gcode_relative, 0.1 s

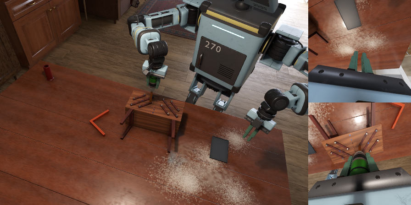R 459 -172 291, 0 -2 -100, 35 -94 1, 37. L 406 328 252, 34 -5 -94, 17 98 1, 12. Base. Camera 1142 270 1019, -59 -36 -73, -60 79 9

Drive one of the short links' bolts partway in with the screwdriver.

T1 G91 G1 X0.1 Y0.0 Z-0.7 A0.0 B0.0 C0.0 S0.0
